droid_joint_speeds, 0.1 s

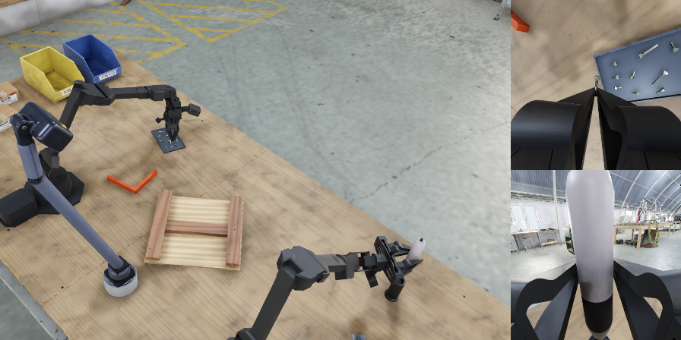R joints -8 16 113 -137 48 -33, 591 -650 211, 78 -62 0, -62 -78 2, 32. L joints 9 31 76 11 75 -33, 530 355 65, -7 -18 -98, 63 76 -18, 2. Camera -453 -778 1339, 59 43 -69, 66 -74 10

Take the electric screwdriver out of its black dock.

[0.01, -0.28, -0.21, 0.33, -0.34, -0.46, 0.66, 0.19, -0.18, 0.31, 0.70, 0.08, 0.33, 1.00]
